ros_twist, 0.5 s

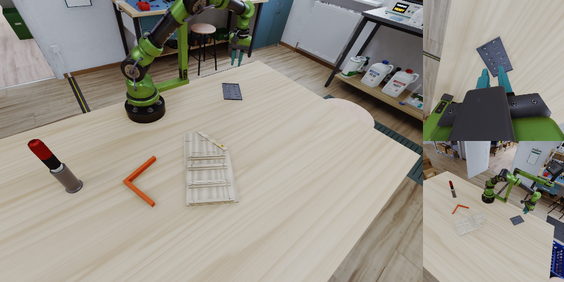R 55 464 149, 0 0 -100, 76 65 0, 22. Camera 703 -203 584, -50 44 -74, 59 80 8

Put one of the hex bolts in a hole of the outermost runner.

twist: {linear: {x: 0.032, y: -0.014, z: -0.091}, angular: {x: 0.00, y: 0.00, z: -1.23}}
gripper: {position: 0.022}
